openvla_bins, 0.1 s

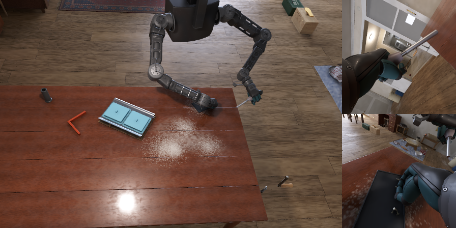R 273 -56 1838, -16 36 92, 95 -20 24, 0, tips 17 37 106, 19 52 108, 6 44 67, -10 42 59. L 589 -72 1734, 49 79 37, -7 -39 92, 0, tips 36 -60 104, 19 -34 73, 5 -33 72, -9 -30 66. Base. Camera 1419, 8 -59 -80

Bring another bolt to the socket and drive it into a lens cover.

128 128 128 128 128 128 8 128 130 128 128 130 128 128 128 130 128 128 130 128 128 128 128 128 128 0 128 128 128 128 128 128 128 128 128 128 128 128 128 128 128
